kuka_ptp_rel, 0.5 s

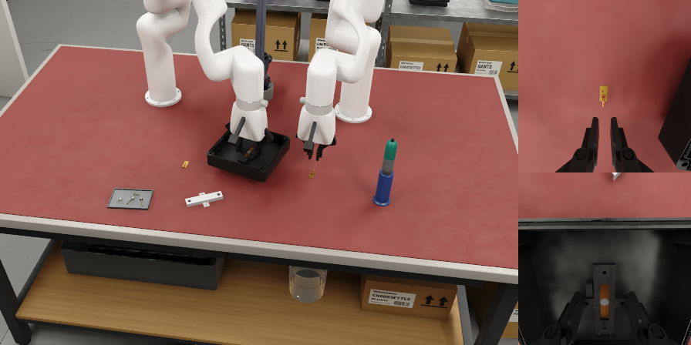R joints 57 17 -9 126 2 38 65, 383 27 826, 2 -2 -100, -30 -95 1, 57. L joints 27 -8 -9 156 -2 32 11, 377 221 829, 0 0 -100, -17 -99 0, 15. Camera 1718 254 1869, -76 -11 -64, -15 99 0

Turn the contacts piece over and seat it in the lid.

R: PTP_REL {A1 -0.09, A2 0.69, A3 0.11, A4 0.03, A5 0.15, A6 -0.71, A7 -0.09}
R: GRIP(47.8)
